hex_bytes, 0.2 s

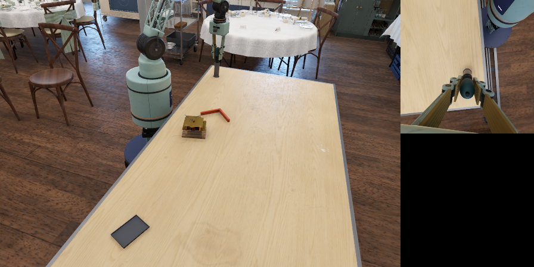R 145 703 1924, 1 100 1, -83 0 55, 35. Base. Camera 867, 1 59 80, 100 -2 0

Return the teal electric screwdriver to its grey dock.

80680180B7FF80F7FFB3C800800800
